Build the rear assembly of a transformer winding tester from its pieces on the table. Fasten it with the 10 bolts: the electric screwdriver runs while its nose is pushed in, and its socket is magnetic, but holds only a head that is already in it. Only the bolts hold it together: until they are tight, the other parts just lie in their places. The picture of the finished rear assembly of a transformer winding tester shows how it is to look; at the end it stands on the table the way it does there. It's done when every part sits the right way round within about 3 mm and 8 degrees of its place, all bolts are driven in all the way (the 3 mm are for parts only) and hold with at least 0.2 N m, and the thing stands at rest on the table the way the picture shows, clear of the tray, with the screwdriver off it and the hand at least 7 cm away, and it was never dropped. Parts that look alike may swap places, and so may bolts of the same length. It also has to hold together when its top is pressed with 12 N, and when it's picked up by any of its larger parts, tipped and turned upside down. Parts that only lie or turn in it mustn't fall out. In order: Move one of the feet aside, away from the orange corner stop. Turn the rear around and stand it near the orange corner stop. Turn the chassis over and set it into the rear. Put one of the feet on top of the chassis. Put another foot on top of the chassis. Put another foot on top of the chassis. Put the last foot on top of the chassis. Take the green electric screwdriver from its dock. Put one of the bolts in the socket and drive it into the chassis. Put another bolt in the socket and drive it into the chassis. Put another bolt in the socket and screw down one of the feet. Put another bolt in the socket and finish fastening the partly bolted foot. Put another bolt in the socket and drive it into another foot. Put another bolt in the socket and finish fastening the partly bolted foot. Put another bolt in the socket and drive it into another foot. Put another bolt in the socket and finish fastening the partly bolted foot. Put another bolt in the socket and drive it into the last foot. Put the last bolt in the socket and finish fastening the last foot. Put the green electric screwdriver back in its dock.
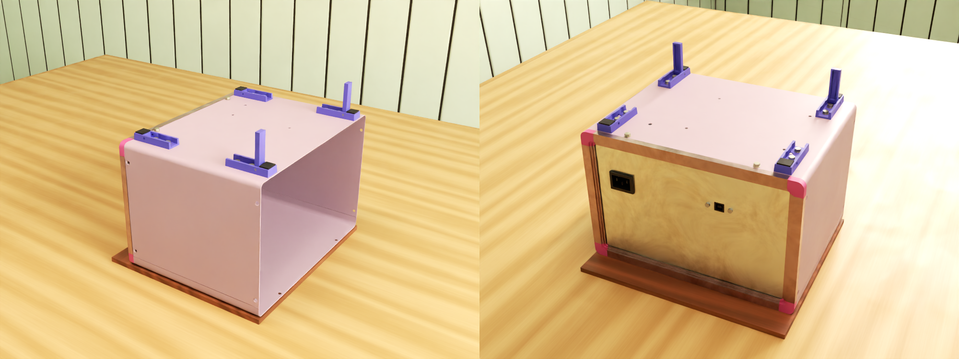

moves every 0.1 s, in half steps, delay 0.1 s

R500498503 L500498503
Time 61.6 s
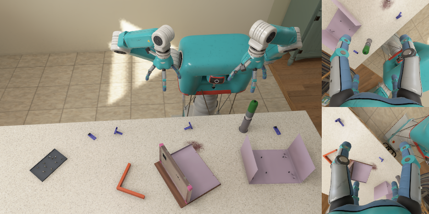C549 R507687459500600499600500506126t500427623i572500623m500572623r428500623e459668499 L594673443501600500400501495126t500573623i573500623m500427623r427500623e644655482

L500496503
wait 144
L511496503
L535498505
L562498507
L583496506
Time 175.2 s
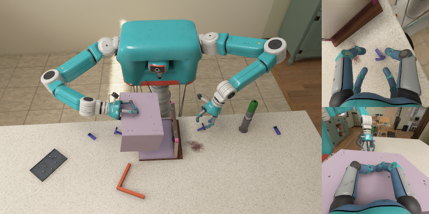C549 R479711427597524505487566426001t500493615i507500616m500507617r494500616e374706474 L559749445462592488472501596060t500536623i537500623m500463624r463500623e636672487

R507518504
hold
hold
R500492503501500499500
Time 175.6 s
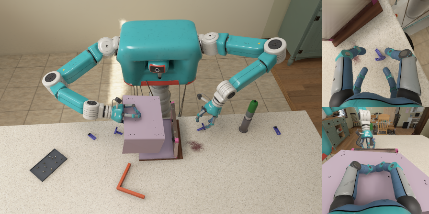C549 R481717428597525505486568428001t500493615i507500616m500507617r494500616e374709474 L559749445462592488472501596060t500536623i537500623m500463624r463500623e636672487

hold
hold
hold
hold
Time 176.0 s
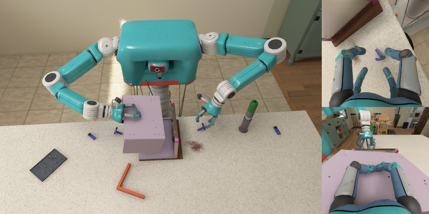C549 R481717428597525505486569429001t500493615i507500616m500507617r494500616e374709474 L559749445462592488472501596060t500536623i537500623m500463624r463500623e636672487

hold
hold
hold
hold
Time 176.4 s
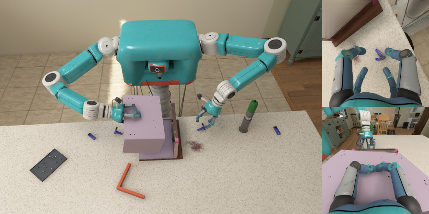C549 R481717428597525505486569429001t500493615i507500616m500507617r494500616e374709474 L559749445462592488472501596060t500536623i537500623m500463624r463500623e636672487

hold
hold
hold
hold
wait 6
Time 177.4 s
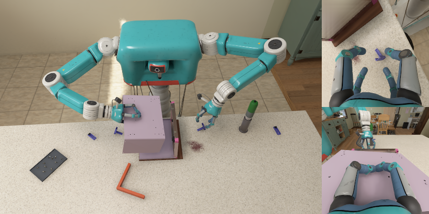C549 R481717428597525505486569429001t500493615i507500616m500507617r494500616e374709474 L559749445462592488472501596060t500536623i537500623m500463624r463500623e636672487

hold
hold
hold
hold
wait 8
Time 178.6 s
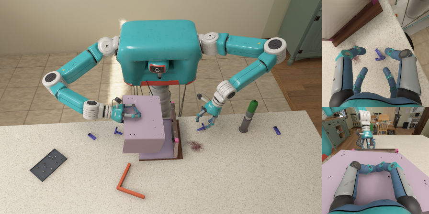C549 R481717428597525505486569429001t500493615i507500616m500507617r494500616e374709474 L559749445462592488472501596060t500536623i537500623m500463624r463500623e636672487

hold
hold
hold
hold
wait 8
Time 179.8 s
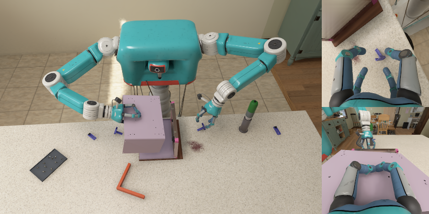C549 R481717428597525505486569429001t500493615i507500616m500507617r494500616e374709474 L559749445462592488472501596060t500536623i537500623m500463624r463500623e636672487

hold
hold
hold
hold
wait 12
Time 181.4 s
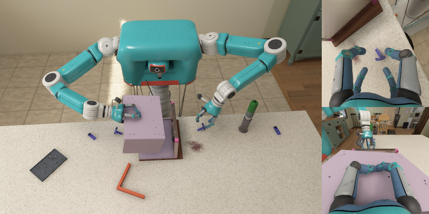C549 R481717428597525505486569429001t500493615i507500616m500507617r494500616e374709474 L559749445462592488472501596060t500536623i537500623m500463624r463500623e636672487

hold
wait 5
R507496504496502501500
R517496506494504503500
R524494507490506504500
